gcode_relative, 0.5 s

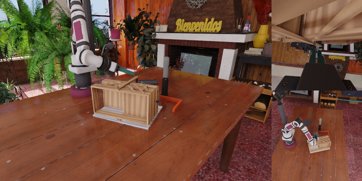R 377 75 188, 11 90 -42, -99 13 1, 6. Camera 954 -446 395, -67 65 -36, 69 72 -1

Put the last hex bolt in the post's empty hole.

G91 G1 X-7.8 Y32.9 Z-5.9 A0.5 B2.7 C0.0 S0.0
